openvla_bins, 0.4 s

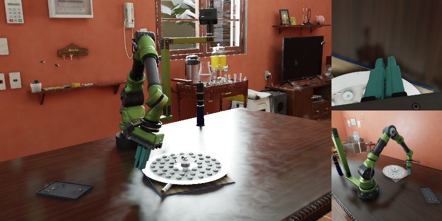R -83 176 1102, -25 95 21, -80 -32 51, 6. Camera 1228, -3 -98 -21

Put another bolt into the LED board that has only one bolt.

138 115 140 96 111 172 0
